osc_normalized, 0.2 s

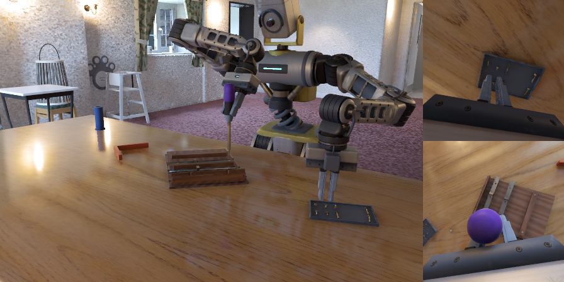R 407 13 952, 49 -9 -86, -19 -98 0, 29. L 514 369 804, 0 -4 -100, -41 91 -3, 10. Base. Camera 1312 636 1151, -77 -59 -26, -61 79 0

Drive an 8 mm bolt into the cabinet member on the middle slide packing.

[0.000, 0.000, 0.000, 0.000, 0.000, 0.000, 1.00, 0.007, 0.020, -0.022, 0.038, 0.003, -0.022, 0.82, 0.000, 0.000, 0.000]
